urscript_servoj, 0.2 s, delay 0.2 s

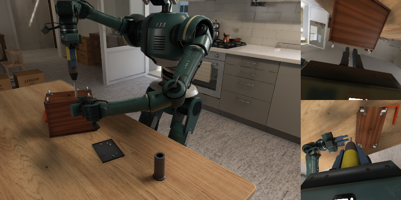R joints 113 22 -103 83 -68 88 69, 498 -83 366, 1 0 -100, -18 -98 0, 37. L joints 52 18 -64 60 -46 62 -91, 504 -56 189, -17 -96 -21, 99 -17 -4, 12. Torso joints 447. Base. Camera 886 822 577, -63 -68 -38, -74 68 1
servoj([1.9780, 0.3887, -1.8054, 1.4539, -1.1917, 1.5407, 1.1964]) # right
rq_move(169) # right
servoj([0.9139, 0.3148, -1.1234, 1.0525, -0.8003, 1.0847, -1.5802]) # left
rq_move(228) # left
set_torso([0.447])
set_base([0.000, 0.000, 0.0000])

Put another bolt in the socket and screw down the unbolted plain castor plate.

servoj([2.0763, 0.5347, -1.7599, 1.7087, -1.1352, 1.5859, 1.3173]) # right
rq_move(253) # right
servoj([1.0508, 0.4732, -1.3535, 1.2680, -0.9161, 0.9539, -0.9100]) # left
set_base([0.000, 0.000, 0.0003])
